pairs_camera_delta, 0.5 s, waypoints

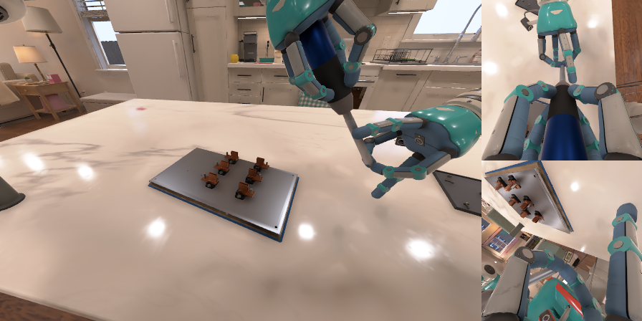R 207 11 259, -81 53 24, 12 55 -82, 0, tips 0 -5 111, 83 0 119, 0 5 111, -75 0 122. L 124 -101 216, 59 76 30, 48 -2 -88, 23, tips 0 19 121, 17 0 122, 0 -17 122, -19 0 122. Base. Camera 262, 0 -83 -56

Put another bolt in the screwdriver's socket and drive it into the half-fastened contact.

R: position x=+0 y=+0 z=+0 thumb thumb_x=+0 thumb_y=+4 thumb_z=-2 index index_x=+2 index_y=+0 index_z=-2 middle middle_x=+0 middle_y=-9 middle_z=-7 ring ring_x=+0 ring_y=+0 ring_z=+0 | L: position x=+1 y=+2 z=-2 rotation rx=+0.0 ry=-0.1 rz=+0.1 grip=-15 thumb thumb_x=+0 thumb_y=-28 thumb_z=-20 index index_x=-39 index_y=-1 index_z=-33 middle middle_x=+0 middle_y=+38 middle_z=-34 ring ring_x=+39 ring_y=-1 ring_z=-32 | base forward=+0 left=+0 turn_left=+0.0
